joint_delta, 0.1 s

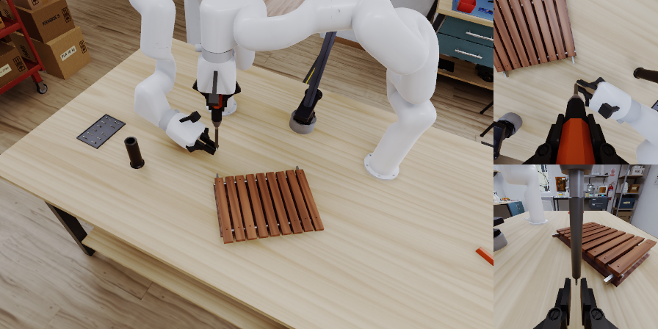R joints -8 18 -16 151 65 83 -171, 330 -231 71, 0 96 -28, 100 0 0, 13. L joints 57 25 8 75 -3 80 -91, 329 -205 279, 0 0 -100, 40 -91 0, 31. Camera 958 134 887, -59 -21 -78, -42 90 8

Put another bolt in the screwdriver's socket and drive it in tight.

R477498478485459520506500 L500501500496500504500469
